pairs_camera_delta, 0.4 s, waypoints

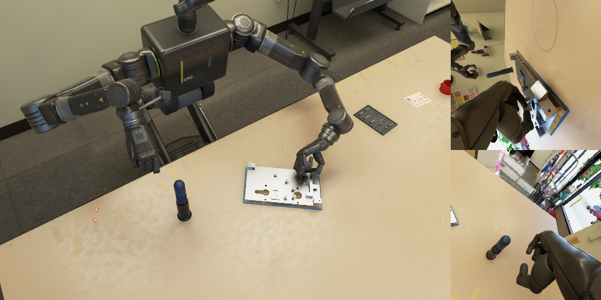R -208 45 1029, 0 64 77, 40 70 -59, 12, tips 18 28 106, 18 66 107, 6 44 74, -10 40 66, -22 39 59. L 284 95 1232, -4 99 -11, 99 2 -15, 1, tips 18 -34 106, 18 -56 108, 6 -44 68, -10 -41 61, -22 -40 55. Base. Camera 1057, 0 -64 -77

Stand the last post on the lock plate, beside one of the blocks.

R: position x=+0 y=+0 z=+0 rotation rx=-0.1 ry=+0.0 rz=+0.0 grip=-1 thumb thumb_x=+0 thumb_y=+0 thumb_z=+1 index index_x=+0 index_y=+0 index_z=+0 middle middle_x=+0 middle_y=+0 middle_z=+0 ring ring_x=+0 ring_y=+0 ring_z=+0 little little_x=+0 little_y=+0 little_z=+0 | L: position x=+2 y=+1 z=+4 rotation rx=+0.1 ry=-0.4 rz=+0.3 grip=-1 thumb thumb_x=+1 thumb_y=-2 thumb_z=-1 index index_x=+0 index_y=+2 index_z=-1 middle middle_x=+0 middle_y=+0 middle_z=+0 ring ring_x=+0 ring_y=+0 ring_z=+1 little little_x=+0 little_y=+0 little_z=+0 | base forward=+0 left=+0 turn_left=+0.0
